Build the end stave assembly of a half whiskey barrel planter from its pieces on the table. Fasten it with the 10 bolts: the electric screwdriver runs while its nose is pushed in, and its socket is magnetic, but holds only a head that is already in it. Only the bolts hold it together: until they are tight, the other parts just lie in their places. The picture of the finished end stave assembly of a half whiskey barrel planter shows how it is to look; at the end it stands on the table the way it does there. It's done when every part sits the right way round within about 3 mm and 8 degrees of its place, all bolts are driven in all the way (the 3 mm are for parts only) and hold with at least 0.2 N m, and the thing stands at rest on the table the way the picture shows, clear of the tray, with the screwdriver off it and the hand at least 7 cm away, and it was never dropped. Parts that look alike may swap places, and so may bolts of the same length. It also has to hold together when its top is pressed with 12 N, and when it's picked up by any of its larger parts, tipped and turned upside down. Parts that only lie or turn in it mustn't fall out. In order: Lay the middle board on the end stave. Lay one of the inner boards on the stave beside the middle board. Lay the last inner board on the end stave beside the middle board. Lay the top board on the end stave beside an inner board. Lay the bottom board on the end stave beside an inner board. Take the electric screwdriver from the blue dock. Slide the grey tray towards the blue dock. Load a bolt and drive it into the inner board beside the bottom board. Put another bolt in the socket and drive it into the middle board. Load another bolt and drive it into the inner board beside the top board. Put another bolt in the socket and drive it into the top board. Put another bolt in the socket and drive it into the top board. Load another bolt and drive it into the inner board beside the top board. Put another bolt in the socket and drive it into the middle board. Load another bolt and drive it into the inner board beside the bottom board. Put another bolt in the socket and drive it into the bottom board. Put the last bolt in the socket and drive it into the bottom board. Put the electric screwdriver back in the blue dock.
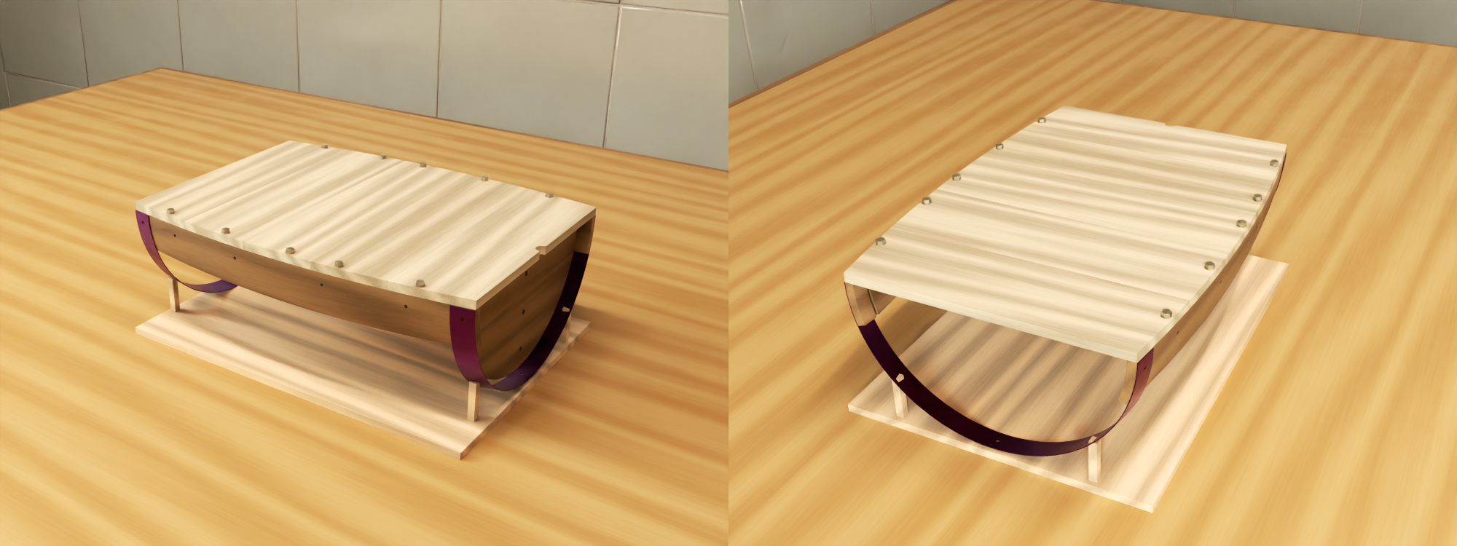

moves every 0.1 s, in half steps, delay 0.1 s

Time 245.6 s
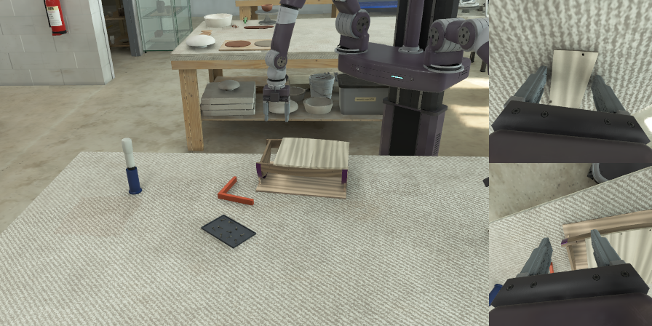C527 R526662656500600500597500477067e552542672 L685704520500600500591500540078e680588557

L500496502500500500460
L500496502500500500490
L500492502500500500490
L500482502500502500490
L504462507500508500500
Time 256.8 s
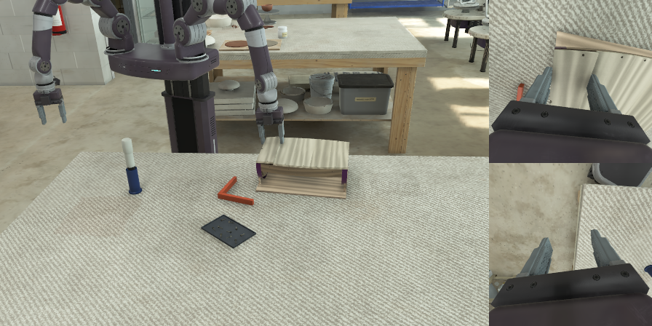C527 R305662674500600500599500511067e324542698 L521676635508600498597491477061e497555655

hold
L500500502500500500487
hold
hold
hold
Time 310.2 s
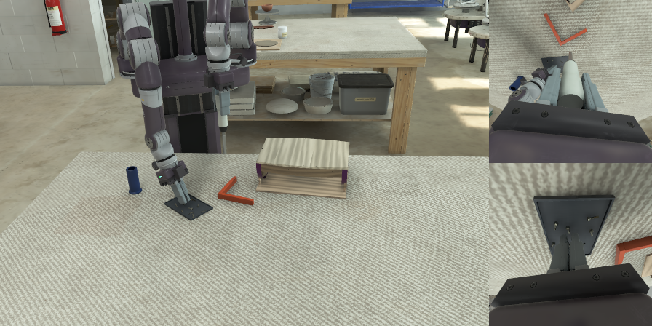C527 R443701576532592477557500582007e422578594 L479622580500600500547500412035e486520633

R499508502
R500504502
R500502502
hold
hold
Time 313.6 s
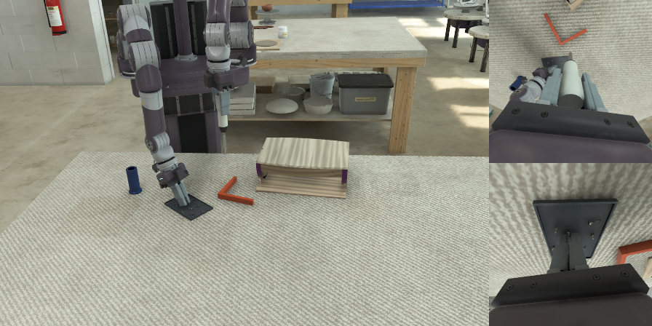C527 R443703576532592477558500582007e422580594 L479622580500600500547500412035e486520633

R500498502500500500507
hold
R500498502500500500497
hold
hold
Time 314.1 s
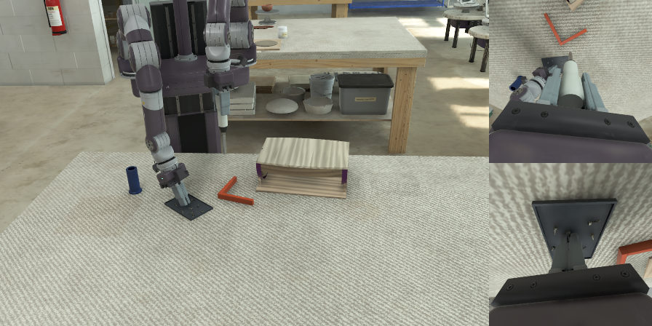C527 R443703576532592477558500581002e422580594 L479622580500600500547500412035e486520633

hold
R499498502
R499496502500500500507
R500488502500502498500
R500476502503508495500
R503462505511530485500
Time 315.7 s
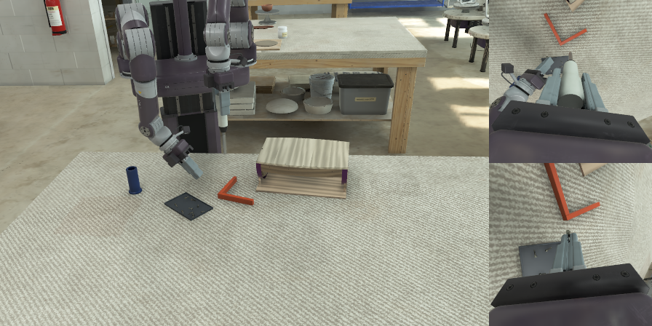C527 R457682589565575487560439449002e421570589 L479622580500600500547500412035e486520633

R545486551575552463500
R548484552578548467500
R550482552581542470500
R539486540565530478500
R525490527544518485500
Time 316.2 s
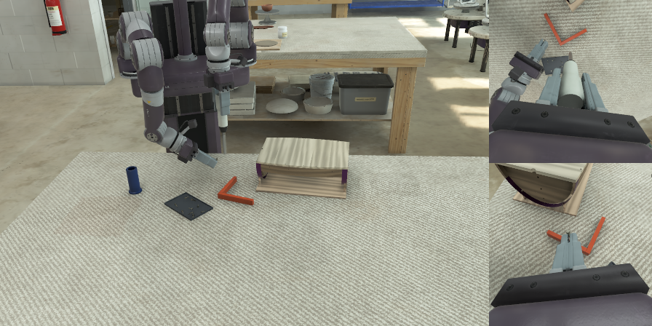C527 R470678602582557502512486402002e426577588 L479622580500600500547500412035e486520633

R512492516522510490500
R504496507507504496500
hold
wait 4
L499496504
L496498517500504500500
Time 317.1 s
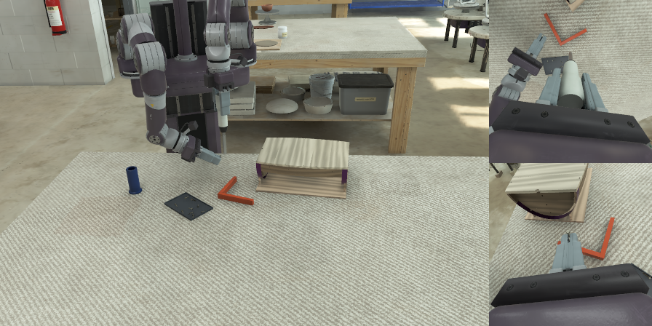C527 R472677604585552505505500400002e428580588 L479622580500600500547500412035e486520633

L492500535500510500500
L486502559500518500500
L480504579502524500500
L481512583502526500500
L483520572502524500500
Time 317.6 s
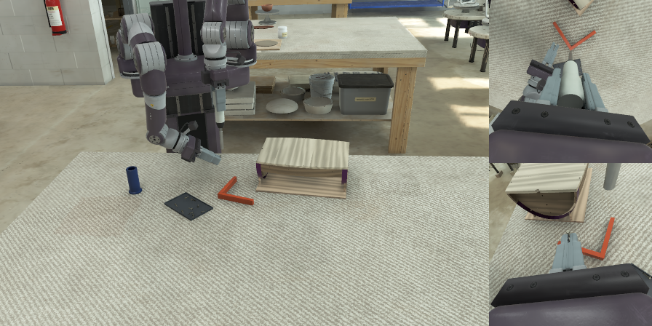C527 R472677604585552505505500400002e428580588 L476624594500600500533500406035e485517640

L486524553502520500500
L492526533500514502500
L496520517500508502500
L498510509
L499504506
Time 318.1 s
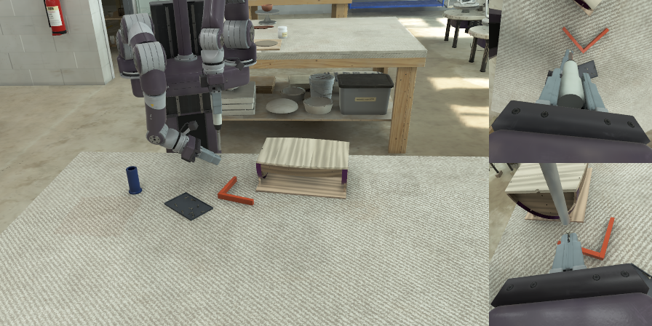C527 R472677604585552505505500400002e428580588 L473631604500600500519500402035e484517643

hold
L500496502
hold
hold
hold
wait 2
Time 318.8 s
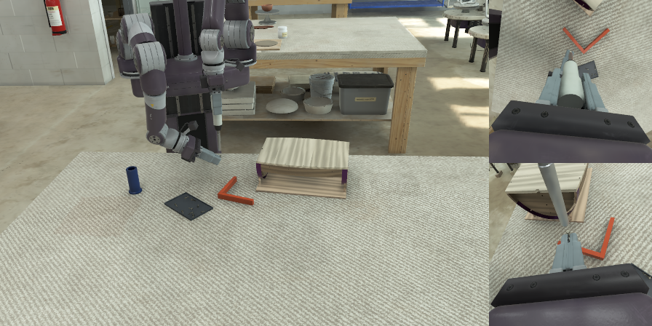C527 R472677604585552504505500400002e428580588 L473631604500600500519500402035e484517643

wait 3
L499498502
L499508502500506500500
L499516502500510500500
L500516502500508500500
L500510502
L500506502
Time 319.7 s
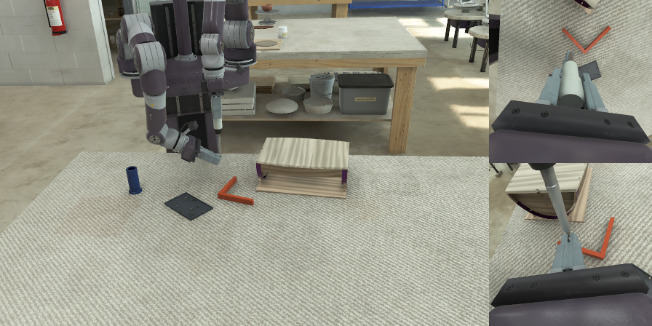C527 R472677604585552504505500400002e428580588 L473635604500600501514501401035e483519641

L499502502
L499500502500496498500
L499500502500492500500
L499500502500492500500
L500498500500494500500
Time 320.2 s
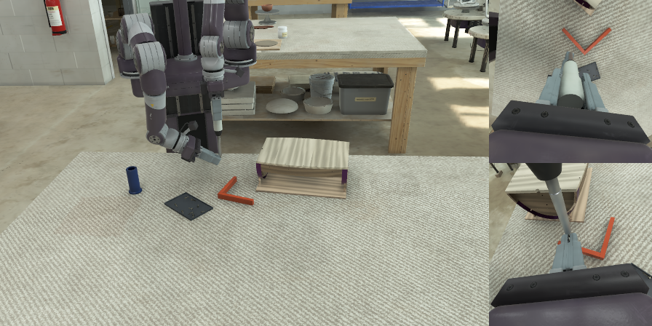C527 R472677604585552505505500400002e428580588 L473636604500600501518501402035e482520639

L500498500498496500500
L502498501499496502500
L503496503498496500500
L499496506
L497496505500498500500
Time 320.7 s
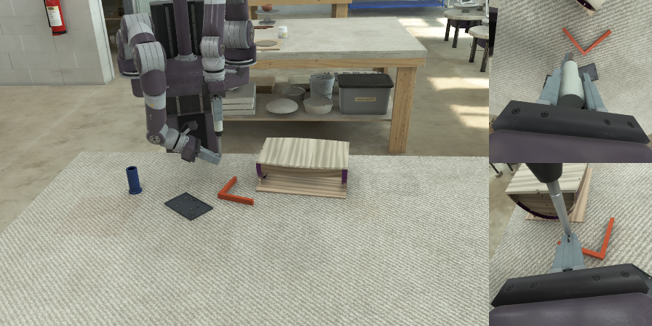C527 R472677604585552505505500400002e428580588 L473637604500600500522500402035e483520639

L497496503500496500500
L496498499
L498498499
R500498502 L502498500500502502500
L502498501499506502500
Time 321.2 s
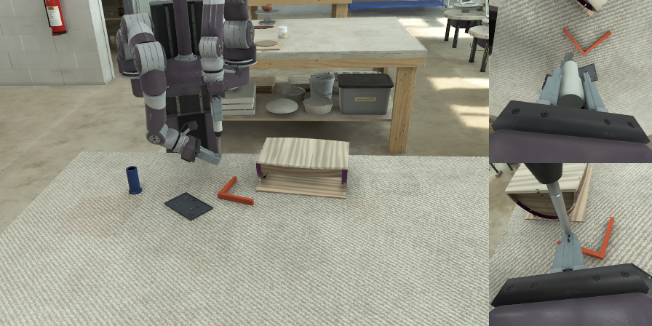C527 R472677604585552504505500400002e428580588 L473637604500600501524500403035e482520639

L500498502498506500500
L499496504498504500500
hold
L499498502500502500500
hold
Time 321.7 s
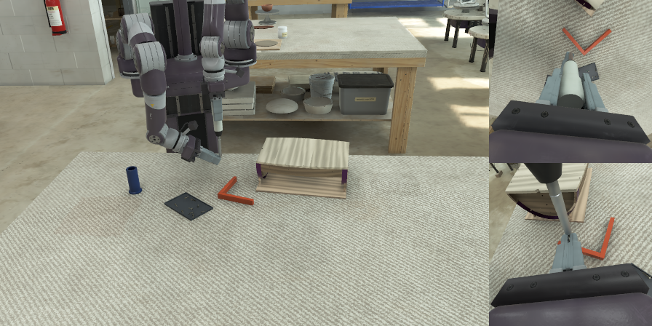C527 R472677604585552504505500400002e428580588 L473637604500600500520500402035e482520639

hold
hold
hold
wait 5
R500498502500500500515
R500498502500500500506
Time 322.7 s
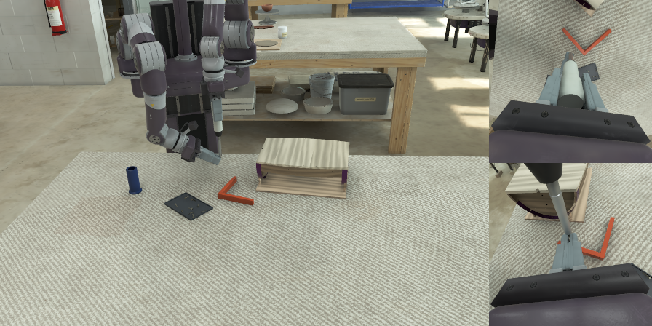C527 R472677604585552505505500400002e428580588 L473637604500600500519500402035e482520639

hold
hold
R497500503 L500494502
R488500501498500500500 L500490502
R477500497493500506500 L503484505
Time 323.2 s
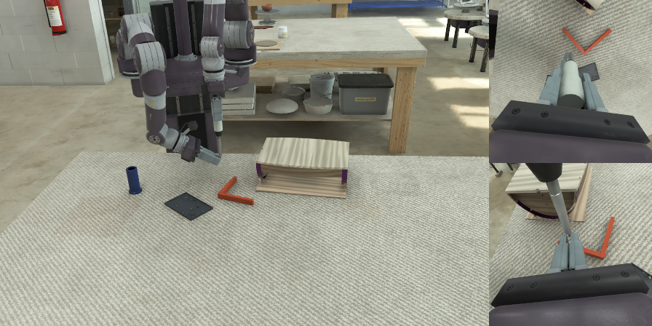C527 R472677604585552504505500400006e428580588 L473636604500600500519500402035e482520639

R463500491480502517500 L513474511
R455498486466502529500 L525466517
R458500479453498542500 L539462525
R463500474442494551500 L551464533500502500500
R466498471439488556500 L558470535
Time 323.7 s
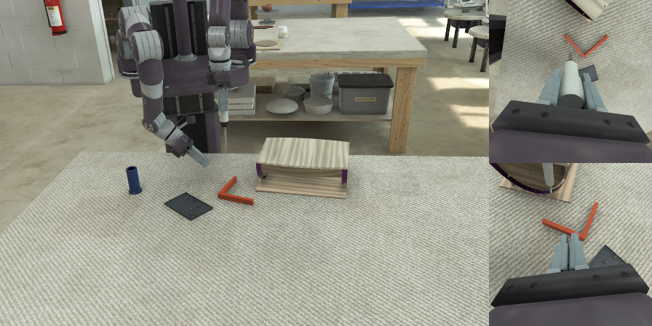C527 R461677599569571486509472405006e427572590 L480629608499600500519500402035e486515646

R469498466442482559500 L562476536
R475498463447480560500 L562482536
R478498462451482561500 L562484536501502498500
R481498463455484562500 L563488538e518484524
R483498465461488559500 L563492540
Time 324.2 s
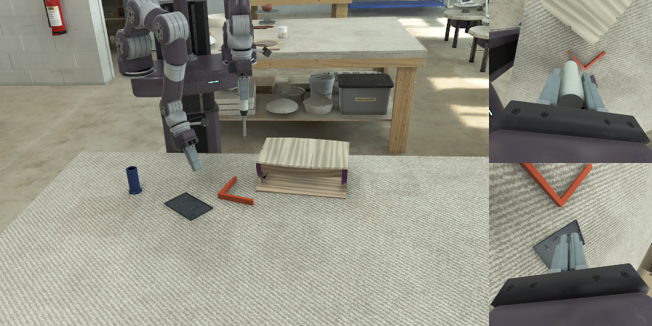C527 R454677589531583454549445433006e444562604 L497624618499600500518500402035e494510658

R485500463469492557500 L563494540500502498500
R487502462474498556500 L561496541
R489504464479504550500 L563498538
R490508465486512545500 L563502538501502498500
R488510466494520536500 L563504538
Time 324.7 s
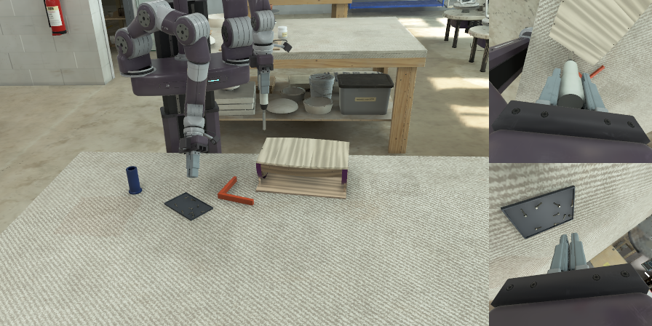C527 R450678578492575435576462447006e458565613 L515623628499600499516500401035e498508664

R488512468503526528500 L561506539
R488516468509532520500 L560510537501502498500
R488520468515536513500 L558512535
R489524470523538501500 L551516531
R489528472527538493500 L544520528
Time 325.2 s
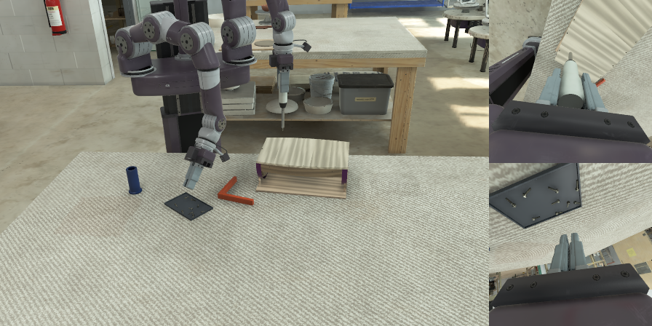C527 R447683569459575449563483425006e461572608 L532627637499600499515499401035e505510664

R488534476530536487500 L534518523
R489536480530532480500 L525518519
R492536485526526479500 L517518512
R494532491519518483500 L509516510
R495524497508508490500 L504510507500502500500
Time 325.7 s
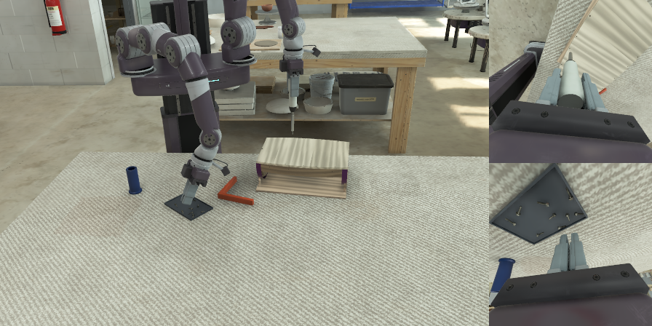C527 R445694563460590484536499407006e451577595 L540633642499600500515500401035e514513661

R498514500 L501504504
R499506502
R499500502
hold
hold
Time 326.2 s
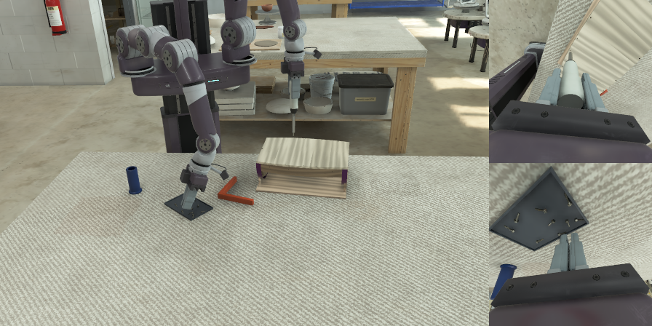C527 R445697563462592486534500406006e449580593 L541634643499600500514500401035e516514661

R498498500502500500500
hold
hold
hold
hold
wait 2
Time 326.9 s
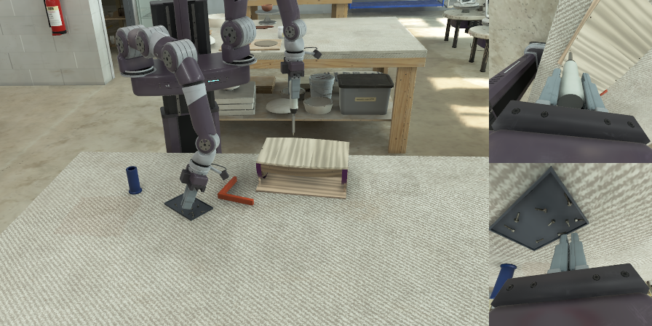C527 R445696562463592487534501406006e449580593 L541634642499600500514500401035e516514661

hold
hold
hold
hold
hold
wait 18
